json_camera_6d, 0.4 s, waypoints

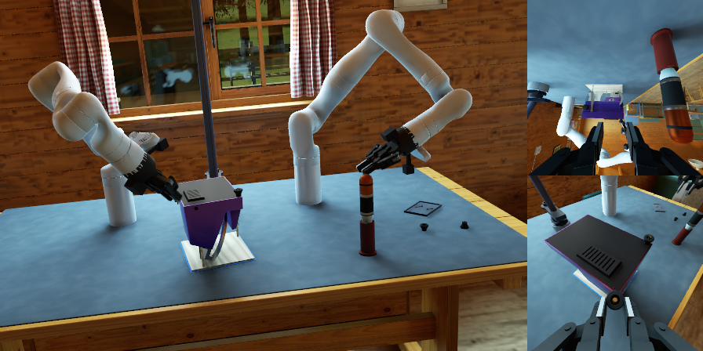R -232 45 1270, 48 54 69, 78 9 -61, 23. L 293 -25 1442, -82 57 -1, 21 27 -94, 32. Camera 599, -8 -96 -27
{"right": {"position": [-0.232, 0.045, 1.270], "rotation": [0.392, -0.838, 0.380, 0.784, 0.088, -0.614], "gripper": 0.023}, "left": {"position": [0.293, -0.025, 1.442], "rotation": [0.535, 0.773, 0.340, 0.206, 0.271, -0.940], "gripper": 0.032}}

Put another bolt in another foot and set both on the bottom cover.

{"right": {"position": [-0.232, 0.045, 1.270], "rotation": [0.391, -0.838, 0.379, 0.784, 0.089, -0.614], "gripper": 0.000}, "left": {"position": [0.417, 0.042, 1.478], "rotation": [0.678, 0.644, 0.354, 0.250, 0.252, -0.935], "gripper": 0.036}}
